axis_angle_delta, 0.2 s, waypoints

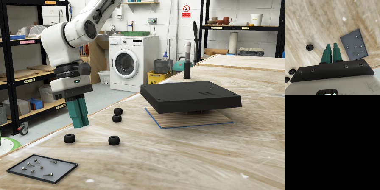R 772 -242 105, 28 -5 -96, -19 -98 0, 10. Base. Camera 1252 -825 375, -44 86 -26, 89 45 0

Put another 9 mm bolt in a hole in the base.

position: -3.0 -4.5 -1.7; rotation: 0.17 0.70 -0.69 11.9
base: 0.0 0.0 0.0
